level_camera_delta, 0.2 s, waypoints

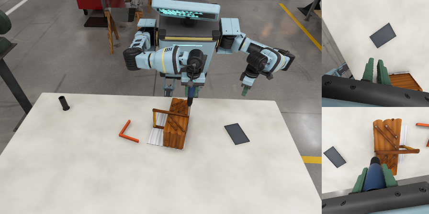R 153 737 815, 0 100 0, -100 0 5, 34. L 452 770 861, 0 100 0, -54 0 -84, 11. Base. Camera 1823, 0 71 70, 100 0 0

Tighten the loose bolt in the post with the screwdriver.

R500504500500500499467 L500501500500499501500 B500500500
